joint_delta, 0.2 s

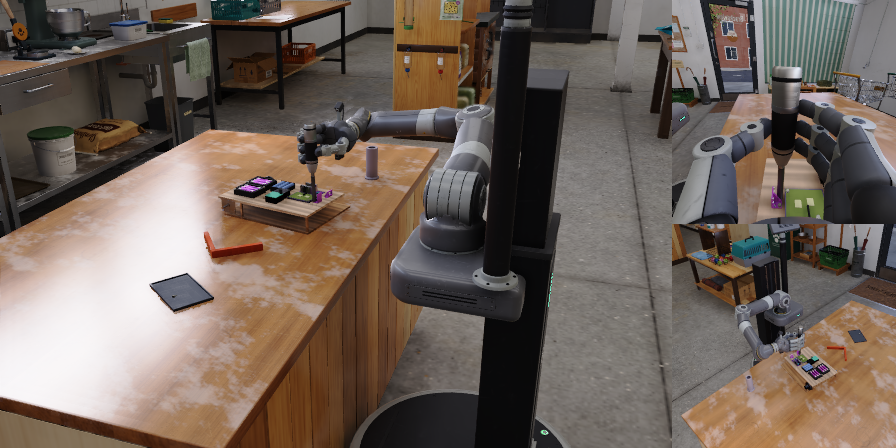R joints 92 80 78 80 -27 114 -47, 504 -247 207, 19 98 -2, 98 -19 -1, 27, tips 0 -26 175, 30 24 178, 0 24 178, -30 24 177. Torso joints 587. Base. Camera -206 1396 751, 34 -86 -39, -93 -36 -2

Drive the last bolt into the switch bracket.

R502500509501498499509485t500527489i500481492m500487496r500482493 T498 B500500500
